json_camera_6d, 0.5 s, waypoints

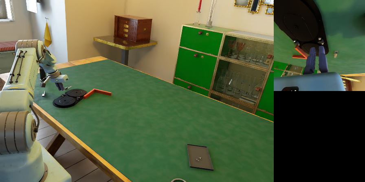R -471 -16 1326, 20 82 53, -93 -1 37, 10. Base. Camera 640, 8 -91 -42
{"arm": {"position": [-0.471, -0.016, 1.326], "rotation": [-0.310, 0.569, -0.762, -0.929, -0.009, 0.371], "gripper": 0.010}, "base": [0.000, 0.000, 0.000]}

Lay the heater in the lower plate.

{"arm": {"position": [-0.450, -0.007, 1.309], "rotation": [-0.363, 0.550, -0.752, -0.908, -0.029, 0.417], "gripper": 0.063}, "base": [0.000, 0.000, 0.000]}
